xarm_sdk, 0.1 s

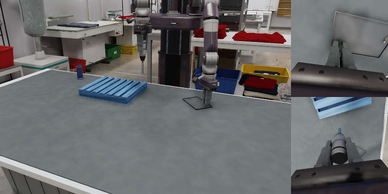R 473 5 284, 1 -1 -100, -100 9 -1, 33. L 438 348 28, 0 1 -100, -73 -69 -1, 10. Base. Camera 1628 515 532, -85 -36 -38, -39 92 0
right.set_servo_cartesian([473.3, 5.1, 284.2, -179.5, -0.5, -95.1])
right.set_gripper_position(301)
left.set_servo_cartesian([438.1, 348.1, 28.2, -179.7, 0.4, -46.6])
left.set_gripper_position(89)
base.move(0.0, 0.0, 0.0)

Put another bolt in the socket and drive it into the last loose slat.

right.set_servo_cartesian([473.2, 5.1, 285.0, -179.5, -0.4, -95.1])
right.set_gripper_position(0)
left.set_servo_cartesian([447.5, 339.4, 23.9, -179.8, 0.4, -41.1])
left.set_gripper_position(90)
